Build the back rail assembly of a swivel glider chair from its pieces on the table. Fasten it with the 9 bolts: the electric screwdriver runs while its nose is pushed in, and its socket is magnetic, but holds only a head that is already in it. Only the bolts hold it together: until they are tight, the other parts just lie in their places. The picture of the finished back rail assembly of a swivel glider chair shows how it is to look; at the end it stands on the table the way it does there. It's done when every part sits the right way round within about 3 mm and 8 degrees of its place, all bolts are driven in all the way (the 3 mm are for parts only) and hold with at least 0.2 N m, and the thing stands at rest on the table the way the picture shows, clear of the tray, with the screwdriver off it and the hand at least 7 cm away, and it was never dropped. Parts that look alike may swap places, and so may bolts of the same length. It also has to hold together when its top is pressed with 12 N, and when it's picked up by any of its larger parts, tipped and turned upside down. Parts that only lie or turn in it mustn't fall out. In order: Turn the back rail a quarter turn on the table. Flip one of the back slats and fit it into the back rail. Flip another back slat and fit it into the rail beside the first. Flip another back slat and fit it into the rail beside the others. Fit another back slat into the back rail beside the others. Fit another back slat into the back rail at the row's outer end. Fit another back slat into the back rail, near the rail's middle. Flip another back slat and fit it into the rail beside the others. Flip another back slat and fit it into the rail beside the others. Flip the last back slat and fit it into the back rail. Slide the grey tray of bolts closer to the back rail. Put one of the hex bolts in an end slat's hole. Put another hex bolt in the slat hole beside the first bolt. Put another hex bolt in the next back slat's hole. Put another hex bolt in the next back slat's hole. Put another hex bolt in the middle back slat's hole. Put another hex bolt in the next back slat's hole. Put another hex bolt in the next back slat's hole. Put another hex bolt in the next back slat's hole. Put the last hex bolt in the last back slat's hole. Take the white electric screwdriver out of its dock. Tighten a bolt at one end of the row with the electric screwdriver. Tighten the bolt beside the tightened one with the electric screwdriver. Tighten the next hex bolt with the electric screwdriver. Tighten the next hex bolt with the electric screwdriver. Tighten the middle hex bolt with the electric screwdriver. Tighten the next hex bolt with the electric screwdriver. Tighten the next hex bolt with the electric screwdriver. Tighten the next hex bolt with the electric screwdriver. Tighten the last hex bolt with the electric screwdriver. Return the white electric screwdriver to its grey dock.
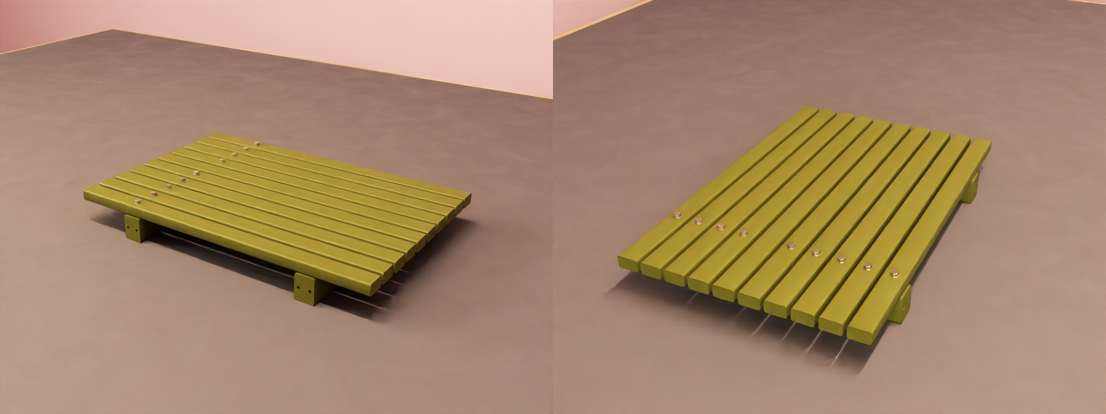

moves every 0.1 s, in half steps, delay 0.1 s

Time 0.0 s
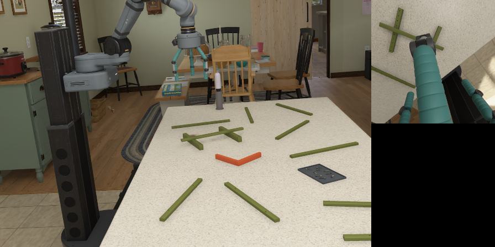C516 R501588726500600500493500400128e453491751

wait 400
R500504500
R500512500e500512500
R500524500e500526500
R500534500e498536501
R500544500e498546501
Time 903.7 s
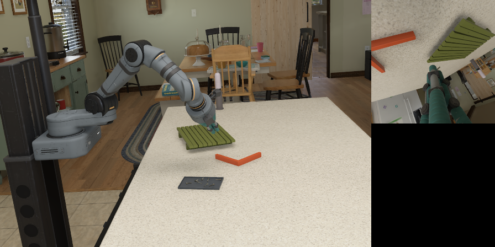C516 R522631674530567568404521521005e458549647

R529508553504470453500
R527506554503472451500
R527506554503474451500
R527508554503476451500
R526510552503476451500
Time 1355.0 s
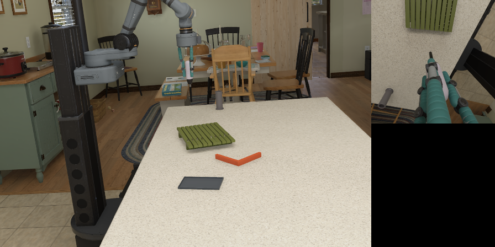C516 R498592788499600500449500414034e452486803

B500489500
B500490500
B500491500
B500491500
B500492500
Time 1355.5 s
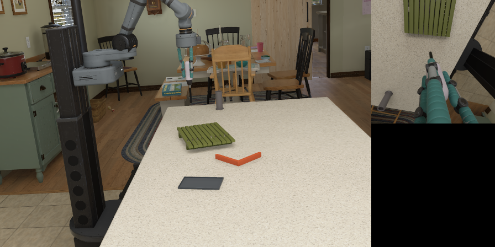C516 R498592783499600500449500414034e451486798

B500493500
B500493500
B500494500
B500496500
B500497500
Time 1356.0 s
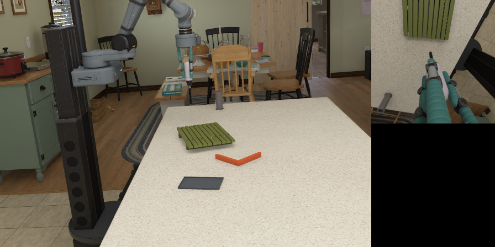C516 R498592779499600500449500414034e451486794

hold
hold
B500499500
B500498500
B500497500
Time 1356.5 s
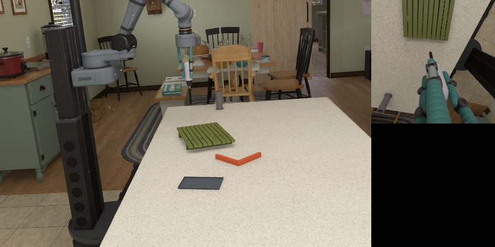C516 R497592779499600500449499414034e451486794

B500495500
B500494500
B500493500
B500493500
B500492500
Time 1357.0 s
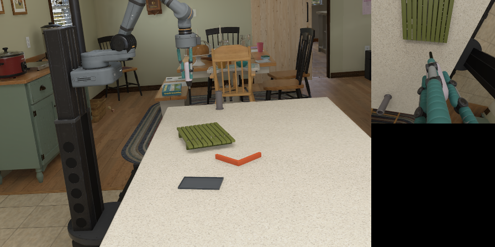C516 R497592775499600500449500414034e451486790

B500491500
B500490501
B500490501
B500489500
B500489500
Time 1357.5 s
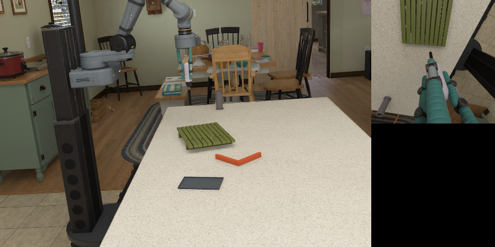C516 R497592770499600500449499414034e450486785

B500490500
B500490500
B500490500
B500491500
B500492500
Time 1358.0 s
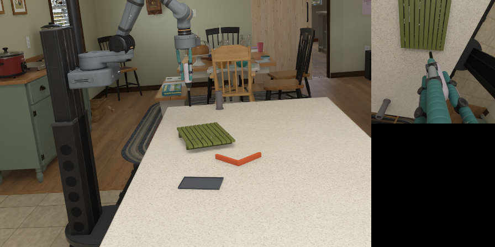C516 R496592764499600500449500414034e450486780

B500492500
B500493500
B500494500
B500495500
B500496500
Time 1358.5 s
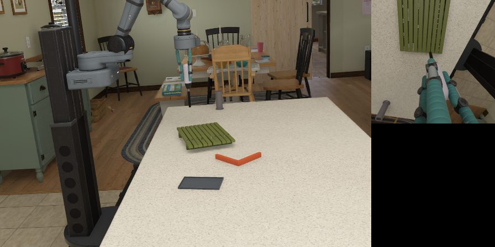C516 R496592761499600500449500414034e450486776

hold
hold
B500499500
hold
B500497500
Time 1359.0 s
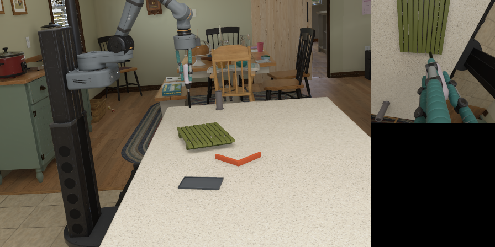C516 R496592760499600500449499414034e450486775

B500496500
B500494500
B500494500
B500493501
B500492501
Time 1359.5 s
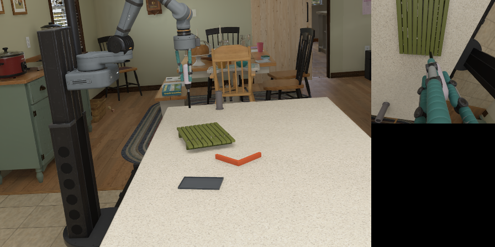C516 R496592757499600500449500414034e449486772

B500491500
B500490500
B499490500
B499490500
B501490500
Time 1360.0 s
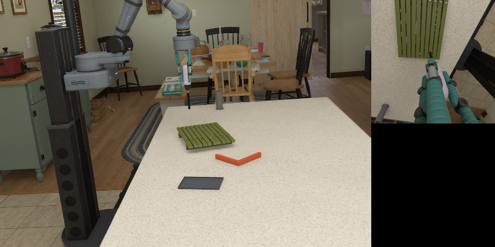C516 R495592752499600500449500414034e449486767

B501489500
B499490500
B499490500
B500491500
B500491500
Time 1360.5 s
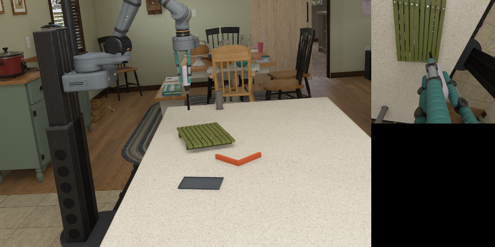C516 R495592747499600500449500414034e448486762

B500492500
B500493500
B500494500
B500495500
B500496501
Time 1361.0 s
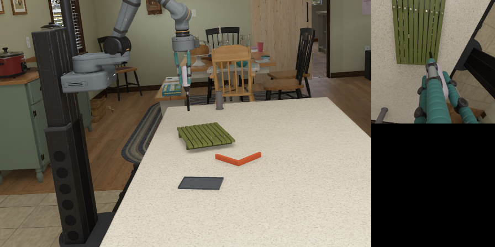C516 R495592743499600500449500414034e448486758

B500497500
hold
hold
B500499501
B500497501
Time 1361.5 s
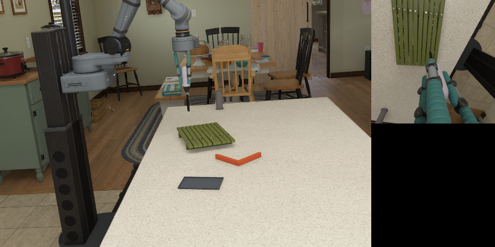C516 R495592742499600500449499414034e448486757

B500496500
B500495500
B500494500
B500493500
B500492500
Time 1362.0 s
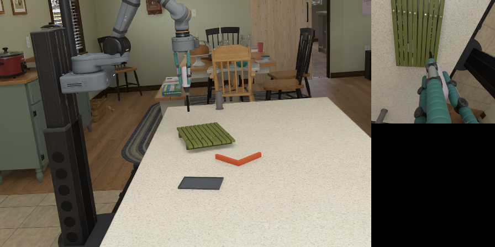C516 R495592739499600500449499414034e448486754

B500491500
B500491500
B500490500
B500490500
B500490500
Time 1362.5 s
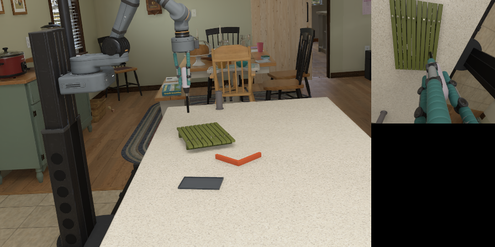C516 R494592734499600500450499414034e448486749

B500490500
B500489500
B500490500
B500491500
B500491500
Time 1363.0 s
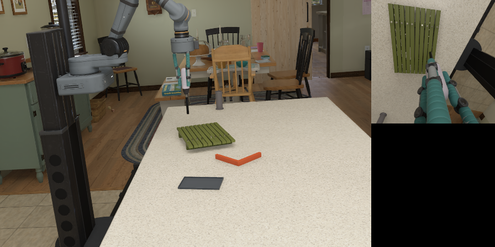C516 R494592729499600500450500414034e447486743

B500491501
B500493501
B500494500
B500495500
B500496500
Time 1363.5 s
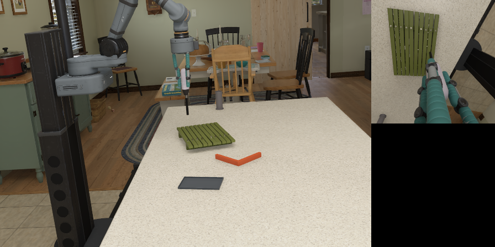C516 R494592725499600500450500414034e447486740

B500497500
hold
hold
B500499500
B500497500
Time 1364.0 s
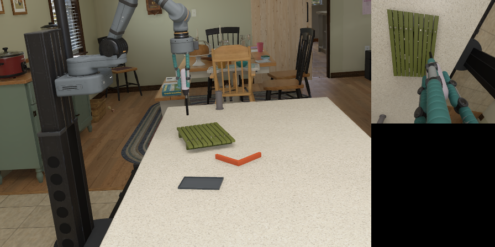C516 R494592724499600500450499414034e447486739

B500496500
B500495500
B500494500
B500493500
B500492500
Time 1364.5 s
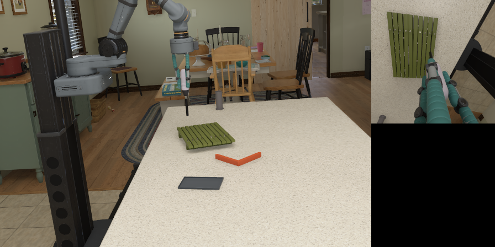C516 R493592721499600500450499414034e447486736

B500491500
B500490500
B500490500
B500490500
B500490500
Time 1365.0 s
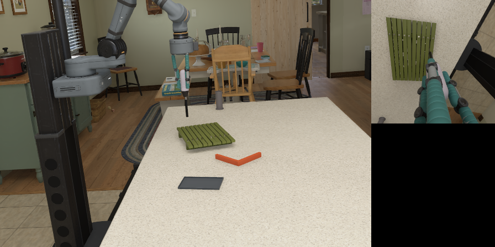C516 R493592716499600500450500414034e446486731

B500490500
B500490501
B500490501
B500491500
B500492500
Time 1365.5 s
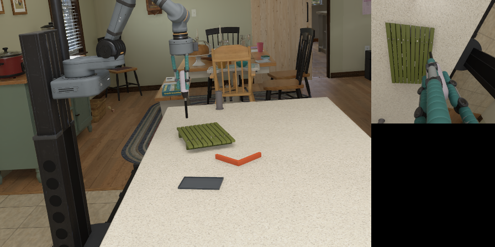C516 R493592711499600500450500414034e446486725

B499492500
B499493500
B501495500
B501496500
hold
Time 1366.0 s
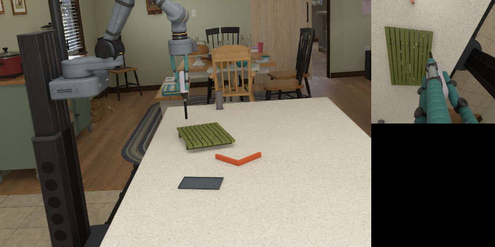C516 R493592707499600500450500414034e446486722

B499499500
hold
R498498501
hold
hold
